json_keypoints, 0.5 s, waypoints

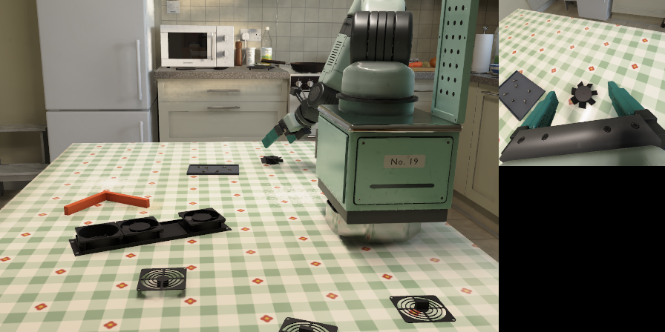R 121 -523 76, 46 -62 -64, -80 -60 0, 94. Camera 362 1009 400, -10 -96 -25, -100 10 1
{"arm": {"points": [66.4, -448.7, 153.3, 167.1, -488.6, 76.3, 75.7, -556.8, 76.5]}}

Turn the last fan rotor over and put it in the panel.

{"arm": {"points": [76.2, -458.3, 98.9, 175.9, -498.6, 21.9, 87.2, -565.4, 22.1]}}
